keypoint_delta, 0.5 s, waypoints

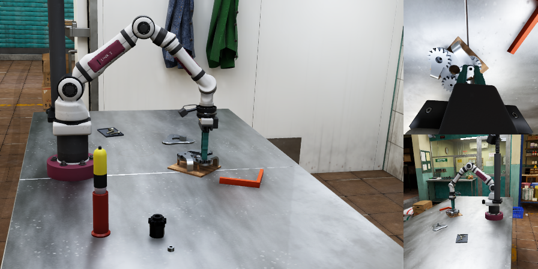R 32 570 1716, 0 100 0, 13 0 -99, 16. Camera 1391, 1 28 96, 100 -4 0

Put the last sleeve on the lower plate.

R500498500498500514502500484
